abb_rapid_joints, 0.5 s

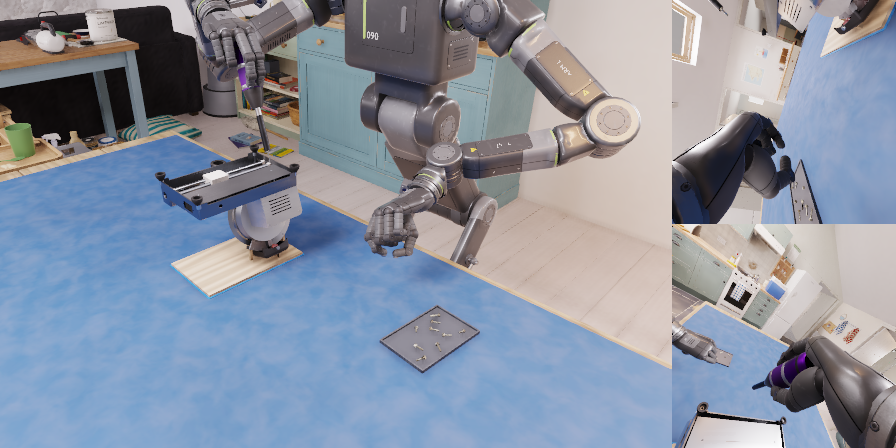R joints 62 19 -42 94 79 -66 -16, 494 52 373, 11 42 -90, 27 86 43, 28, tips 16 27 124, 24 71 125, 6 70 125, -10 43 56, -22 42 51. L joints -5 58 -37 123 -30 -52 50, 400 312 84, 50 41 -76, -85 39 -35, 4, tips 17 -33 107, 18 -61 108, 6 -44 75, -10 -40 66, -21 -39 60. Torso joints 347. Base. Camera 1058 834 621, -62 -62 -49, -71 70 0
T_ROB_R: MoveAbsJ [62.5,18.8,-41.8,94.4,79.4,-66.2,-16.3], vmax, fine, tool0;
T_ROB_R: g_MoveTo 28.3;
T_ROB_R: Set_thumb [16.2,27.2,124.4];
T_ROB_R: Set_index [24.1,70.6,124.6];
T_ROB_R: Set_middle [6.4,70.2,125.1];
T_ROB_R: Set_ring [-9.8,42.5,56.0];
T_ROB_R: Set_little [-21.9,41.7,50.8];
T_ROB_L: MoveAbsJ [-5.3,57.6,-36.6,122.7,-30.3,-51.9,50.0], vmax, fine, tool0;
T_ROB_L: g_MoveTo 4.1;
T_ROB_L: Set_thumb [17.3,-33.2,106.6];
T_ROB_L: Set_index [18.1,-60.8,107.6];
T_ROB_L: Set_middle [6.4,-43.7,74.5];
T_ROB_L: Set_ring [-10.1,-40.2,66.0];
T_ROB_L: Set_little [-21.3,-38.7,59.7];
Set_torso [347.2];
Set_base [0.0,0.0,0.0];

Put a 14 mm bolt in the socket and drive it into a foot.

T_ROB_R: MoveAbsJ [77.2,17.2,-45.1,68.8,78.9,-78.7,-19.8], vmax, fine, tool0;
T_ROB_R: g_MoveTo 13.2;
T_ROB_R: Set_thumb [18.6,58.3,112.4];
T_ROB_R: Set_index [22.5,55.2,120.0];
T_ROB_R: Set_middle [6.0,55.6,120.0];
T_ROB_R: Set_ring [-9.9,42.2,56.4];
T_ROB_R: Set_little [-21.6,41.8,50.7];
T_ROB_L: MoveAbsJ [-3.5,59.8,-26.1,119.5,-1.1,-63.3,61.1], vmax, fine, tool0;
T_ROB_L: g_MoveTo 3.7;
T_ROB_L: Set_thumb [17.3,-33.3,106.6];
T_ROB_L: Set_index [18.0,-60.6,107.5];
T_ROB_L: Set_middle [6.2,-43.9,74.0];
T_ROB_L: Set_ring [-10.2,-40.9,65.2];
T_ROB_L: Set_little [-20.9,-38.9,59.5];
Set_base [0.0,-0.2,0.0];
